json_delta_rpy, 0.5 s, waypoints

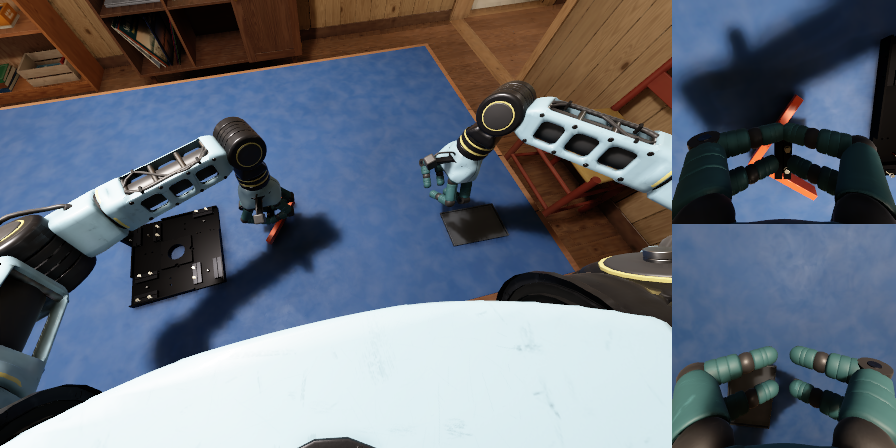R 383 -305 868, -2 21 -98, 99 11 0, 10, tips 19 -13 109, 19 13 109, -19 13 109, -19 -13 109. L 424 72 823, -11 0 -99, 3 100 0, 0, tips 19 5 108, 19 -6 108, -19 -13 109, -19 11 109. Base. Camera 114 -15 1369, 43 -10 -90, -22 -97 0

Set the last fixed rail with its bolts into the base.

{"right": {"position": {"x": 0.0, "y": -0.1, "z": 0.1}, "thumb": {"thumb_x": 0.0, "thumb_y": 0.3, "thumb_z": 0.1}, "index": {"index_x": 0.0, "index_y": -0.2, "index_z": 0.1}, "middle": {"middle_x": 0.0, "middle_y": 0.1, "middle_z": -0.1}, "ring": {"ring_x": 0.0, "ring_y": 0.5, "ring_z": -0.2}}, "left": {"position": {"x": 14.5, "y": 65.7, "z": 0.5}, "rotation": {"roll": 0.0, "pitch": 0.4, "yaw": 40.0}, "thumb": {"thumb_x": 0.0, "thumb_y": -5.8, "thumb_z": -4.2}, "index": {"index_x": 0.0, "index_y": 9.2, "index_z": -7.3}, "middle": {"middle_x": 0.0, "middle_y": 11.5, "middle_z": -8.5}, "ring": {"ring_x": 0.0, "ring_y": -11.9, "ring_z": -8.5}}, "base": {"forward": -0.1, "left": 0.0, "turn_left": 0.0}}
